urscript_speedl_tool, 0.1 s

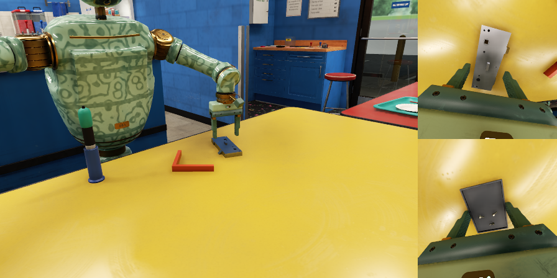R -556 398 437, 0 100 0, -98 0 -18, 78. L 52 352 1004, 0 100 1, -96 0 -28, 74. Base. Camera 411, -1 35 94, 100 3 0

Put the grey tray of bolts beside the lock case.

speedl(in_tool([0.001, -0.001, -0.010, 0.00, 0.00, 0.00]), a=5) # right
rq_move(98) # right
speedl(in_tool([0.000, 0.000, 0.000, 0.00, 0.00, 0.00]), a=5) # left
rq_move(84) # left
set_base([0.000, 0.000, 0.00])
